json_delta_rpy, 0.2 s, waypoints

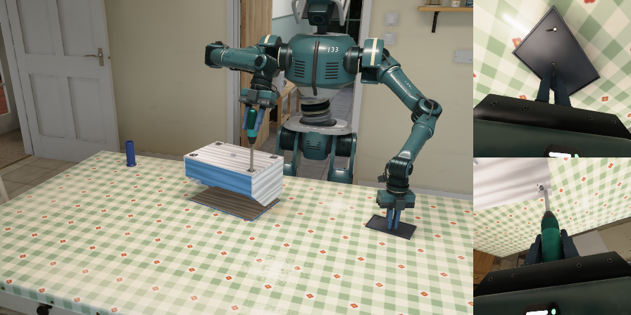R 604 -123 347, 43 -10 -90, 22 98 0, 34. L 513 347 26, 0 0 -100, -35 94 0, 10. Base. Camera 1869 269 757, -88 -31 -36, -33 94 0

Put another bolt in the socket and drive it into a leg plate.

{"right": {"position": {"x": -0.3, "y": 0.9, "z": 12.0}, "rotation": {"roll": 0.1, "pitch": -0.1, "yaw": 0.0}, "grip": 0.01}, "left": {"position": {"x": -0.4, "y": 0.2, "z": 0.4}, "rotation": {"roll": 0.0, "pitch": -0.1, "yaw": 0.0}}, "base": {"forward": 0.0, "left": -0.2, "turn_left": 0.0}}
